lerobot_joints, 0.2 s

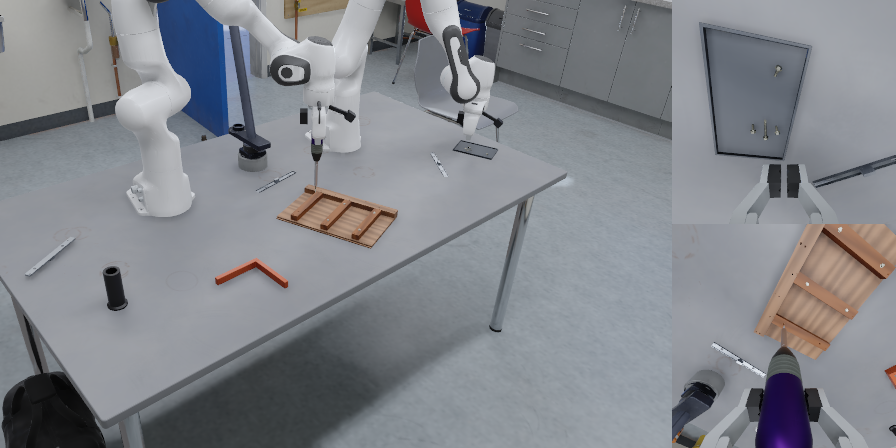R joints 26 -8 28 144 5 44 -1, 325 8 226, 0 0 -100, 78 -63 0, 35. L joints -30 18 -13 143 15 23 -26, 389 684 69, 0 -5 -100, 51 -86 4, 5. Camera 1582 -1088 986, -61 58 -54, 67 74 4
{"right_j1.pos": 26.0, "right_j2.pos": -7.8, "right_j3.pos": 28.3, "right_j4.pos": 143.8, "right_j5.pos": 5.3, "right_j6.pos": 43.6, "right_j7.pos": -1.1, "right_grip.pos": 43, "left_j1.pos": -30.0, "left_j2.pos": 17.6, "left_j3.pos": -12.9, "left_j4.pos": 142.7, "left_j5.pos": 15.4, "left_j6.pos": 22.8, "left_j7.pos": -26.0, "left_grip.pos": 6}

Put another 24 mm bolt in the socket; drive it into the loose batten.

{"right_j1.pos": 26.0, "right_j2.pos": -7.9, "right_j3.pos": 28.3, "right_j4.pos": 143.7, "right_j5.pos": 5.3, "right_j6.pos": 43.8, "right_j7.pos": -1.1, "right_grip.pos": 0, "left_j1.pos": -32.7, "left_j2.pos": 20.9, "left_j3.pos": -11.5, "left_j4.pos": 141.5, "left_j5.pos": 13.8, "left_j6.pos": 18.5, "left_j7.pos": -27.4, "left_grip.pos": 9}
